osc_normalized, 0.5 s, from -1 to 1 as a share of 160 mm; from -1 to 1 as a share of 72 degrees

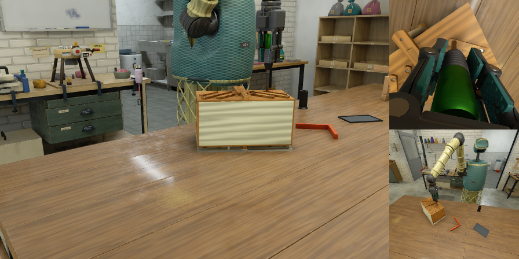R 731 -375 292, -2 3 -100, 99 16 -1, 29. Base. Camera 1552 -1230 387, -79 54 -29, 56 83 -1

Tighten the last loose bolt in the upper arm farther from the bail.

[-0.004, 0.001, -0.003, 0.000, 0.000, 0.000, 0.98, 0.000, 0.000, 0.000]
